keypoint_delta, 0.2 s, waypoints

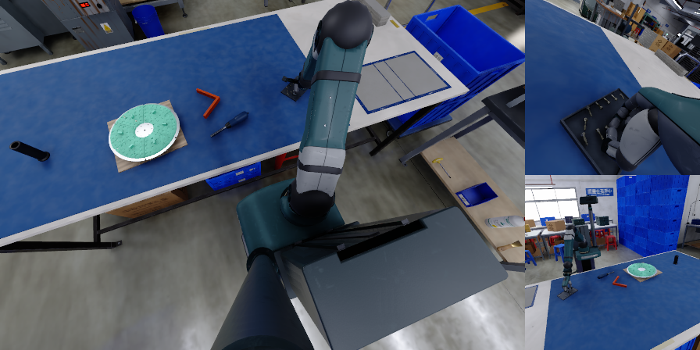R 168 689 725, -19 98 9, 37 -2 93, 0, tips 18 40 105, 19 53 107, 7 44 67. Base. Camera 686, 0 93 36, 100 0 0

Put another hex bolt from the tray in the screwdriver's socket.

R500501500500501500500501500t500502499i500497499m500500498 B500500500
